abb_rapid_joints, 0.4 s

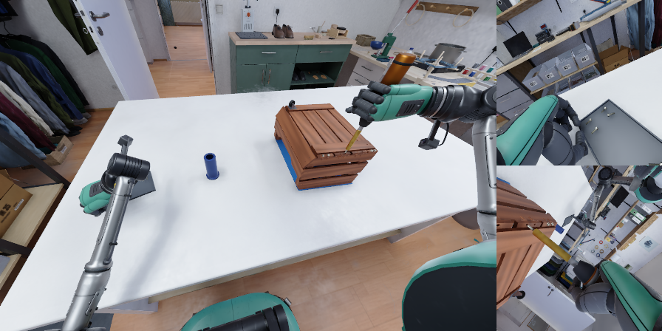R joints 9 47 38 108 114 -77 -140, 499 -379 1059, 96 26 -11, -28 95 -14, 0, tips 34 64 102, 20 39 66, 5 38 66, -9 34 62, -22 32 59. L joints 26 9 -15 104 -37 -115 95, 505 299 784, 21 14 -97, 11 -99 -12, 1, tips 17 -35 107, 18 -59 108, 7 -44 74, -10 -40 66, -21 -39 59. Torso joints 198. Base. Head -14 37. Camera 162 -21 1243, 65 -19 -74, -23 -97 4
T_ROB_R: MoveAbsJ [9.2,46.7,37.5,108.1,114.5,-77.1,-139.6], vmax, fine, tool0;
T_ROB_R: g_MoveTo 0.0;
T_ROB_R: Set_thumb [34.5,64.5,102.2];
T_ROB_R: Set_index [20.0,38.9,66.3];
T_ROB_R: Set_middle [5.3,37.5,66.4];
T_ROB_R: Set_ring [-9.4,33.9,61.9];
T_ROB_R: Set_little [-21.9,32.1,59.1];
T_ROB_L: MoveAbsJ [25.8,8.6,-14.8,103.7,-37.3,-114.7,95.4], vmax, fine, tool0;
T_ROB_L: g_MoveTo 1.0;
T_ROB_L: Set_thumb [17.2,-35.4,106.8];
T_ROB_L: Set_index [18.2,-59.0,108.1];
T_ROB_L: Set_middle [6.5,-43.7,74.0];
T_ROB_L: Set_ring [-9.9,-40.4,65.7];
T_ROB_L: Set_little [-21.2,-38.9,59.3];
Set_torso [197.7];
Set_base [0.0,0.0,0.0];
Set_head [-13.7,37.4];

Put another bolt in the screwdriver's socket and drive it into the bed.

T_ROB_R: MoveAbsJ [8.8,46.4,37.5,108.2,114.2,-77.3,-139.7], vmax, fine, tool0;
T_ROB_R: Set_thumb [34.1,64.9,102.2];
T_ROB_R: Set_index [20.9,46.6,56.6];
T_ROB_R: Set_middle [4.8,47.4,59.2];
T_ROB_R: Set_ring [-10.6,43.7,54.7];
T_ROB_R: Set_little [-21.9,40.1,49.1];
T_ROB_L: MoveAbsJ [25.7,8.6,-14.8,103.7,-37.3,-114.7,95.4], vmax, fine, tool0;
T_ROB_L: g_MoveTo 0.9;
T_ROB_L: Set_index [18.0,-58.8,108.0];
T_ROB_L: Set_middle [6.5,-43.4,73.8];
T_ROB_L: Set_ring [-10.0,-40.5,65.5];
T_ROB_L: Set_little [-20.7,-39.0,59.0];
Set_base [0.0,0.1,0.0];
